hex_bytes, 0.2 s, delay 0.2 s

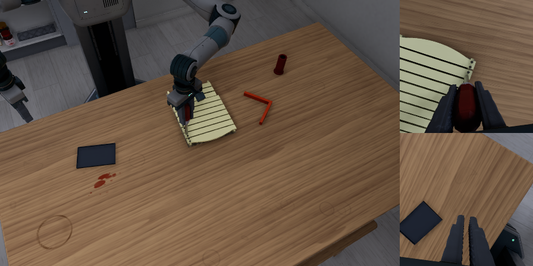R -580 915 691, 0 100 0, -74 0 68, 10. L -33 995 754, 2 100 -1, -67 0 -74, 32. Base. Camera 1133, 2 82 57, 100 -2 0

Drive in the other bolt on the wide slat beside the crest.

800800800800800800EC78057977EC7158087FBFFF800800800
